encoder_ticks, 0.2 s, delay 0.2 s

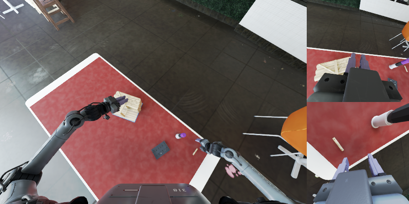R joints -34 54 -18 99 -28 -29 -50, 199 -387 126, 17 11 -98, 85 49 20, 60. L joints -1 53 -19 118 -34 -14 50, 481 189 422, 60 -60 -53, -71 -71 0, 17. Torso joints 701. Base. Head 0 69. Camera 216 0 1048, 36 0 -93, 0 -100 0
1666,2657,1846,3176,1734,1724,1474,60,2038,2651,1833,3391,1662,1889,2617,17,701,0,0,2048,2047,2830

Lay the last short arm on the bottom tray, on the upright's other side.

1720,2629,1718,3089,1759,1660,1294,60,2039,2651,1833,3391,1662,1889,2618,17,701,0,0,2048,2049,2830
